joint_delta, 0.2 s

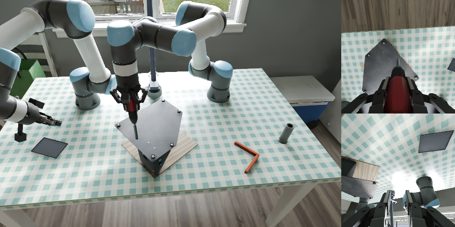R joints -18 14 80 60 83 10, 529 -400 1053, -50 28 -82, -50 -87 1, 29. L joints 36 28 54 82 90 33, 538 -90 1117, 1 1 -100, -6 -100 -1, 33. Camera 1165 -8 1638, -74 7 -67, 9 100 1

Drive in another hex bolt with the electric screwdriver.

R500500500500500500500 L541500492491497541467
